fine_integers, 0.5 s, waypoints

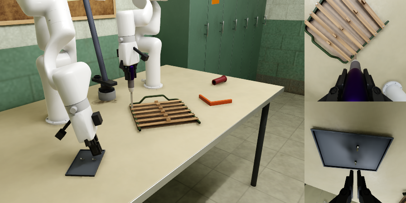R 476 -412 53, 21 16 -96, -71 71 -3, 8. L 265 -45 200, 6 1 -100, 17 -99 0, 36. Camera 1127 -812 512, -64 68 -37, 73 68 -2
47570,-41152,5343,-11075,26615,1026,800,26489,-4546,19961,-31202,-2685,-979,3575

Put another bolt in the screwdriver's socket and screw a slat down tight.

47572,-41141,5343,-11075,26615,1027,900,26494,-4665,19479,-31182,-2688,-1010,0
